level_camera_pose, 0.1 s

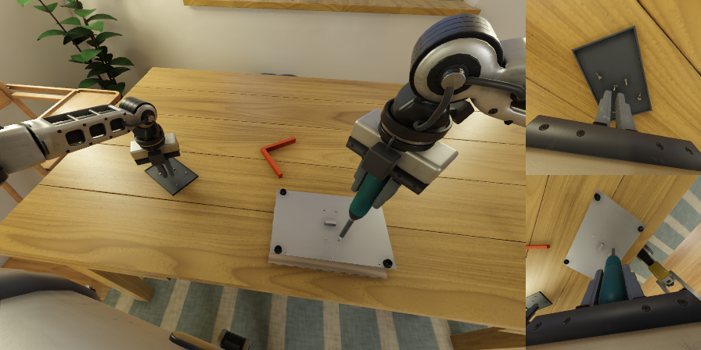R 173 300 216, 0 100 0, 62 0 -79, 31. L -284 514 441, 0 100 0, 95 0 32, 9. Base. Head 18 50. Camera 544, 0 77 64, 100 0 0
R543575304500600500562500421031 L429628360500600500595500532009 B500500500 E500500

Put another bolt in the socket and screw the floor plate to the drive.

R543577304500600500562500421021 L429631360500600501594500534010
